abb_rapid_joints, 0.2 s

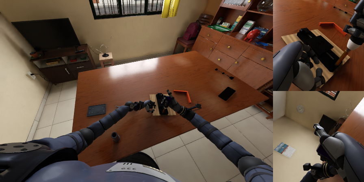R joints 23 40 -51 78 -8 55 148, 476 -94 200, -34 90 26, 94 33 6, 0, tips 64 97 78, 21 40 83, 5 37 78, -11 35 73, -28 41 73. L joints 20 14 -44 78 69 -32 14, 500 -75 37, -21 -79 -57, -97 26 0, 3, tips 17 -34 106, 18 -60 108, 6 -44 75, -10 -40 66, -21 -39 60. Torso joints 748. Base. Head 9 50. Camera 126 12 695, 63 10 -77, 16 -99 0
T_ROB_R: MoveAbsJ [23.2,39.9,-51.0,77.8,-7.8,55.3,148.5], vmax, fine, tool0;
T_ROB_R: g_MoveTo 0.0;
T_ROB_R: Set_thumb [64.4,96.5,78.1];
T_ROB_R: Set_index [21.1,39.7,82.8];
T_ROB_R: Set_middle [4.6,37.1,78.0];
T_ROB_R: Set_ring [-11.0,34.8,73.0];
T_ROB_R: Set_little [-27.7,41.2,72.6];
T_ROB_L: MoveAbsJ [19.8,14.2,-43.7,77.7,69.3,-31.7,14.1], vmax, fine, tool0;
T_ROB_L: g_MoveTo 3.0;
T_ROB_L: Set_thumb [17.5,-33.9,106.3];
T_ROB_L: Set_index [18.4,-60.1,108.0];
T_ROB_L: Set_middle [5.8,-43.7,74.6];
T_ROB_L: Set_ring [-9.9,-40.1,66.0];
T_ROB_L: Set_little [-21.1,-39.2,59.6];
Set_torso [748.3];
Set_base [0.0,0.0,0.0];
Set_head [9.3,50.0];

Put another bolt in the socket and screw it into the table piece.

T_ROB_R: MoveAbsJ [23.4,40.5,-51.0,79.0,-7.8,54.4,148.8], vmax, fine, tool0;
T_ROB_R: Set_thumb [64.3,95.4,79.7];
T_ROB_R: Set_index [21.3,39.6,75.9];
T_ROB_R: Set_middle [4.7,38.8,71.8];
T_ROB_R: Set_ring [-11.1,36.6,68.7];
T_ROB_R: Set_little [-27.7,41.0,70.9];
T_ROB_L: MoveAbsJ [19.8,14.2,-43.7,77.8,69.3,-31.7,14.2], vmax, fine, tool0;
T_ROB_L: g_MoveTo 2.5;
T_ROB_L: Set_thumb [17.3,-34.6,106.6];
T_ROB_L: Set_index [18.4,-60.1,107.3];
T_ROB_L: Set_middle [5.7,-43.9,74.7];
T_ROB_L: Set_ring [-9.9,-40.2,66.1];
T_ROB_L: Set_little [-20.9,-39.1,59.6];
Set_base [0.1,0.0,0.0];
Set_head [9.2,50.0];
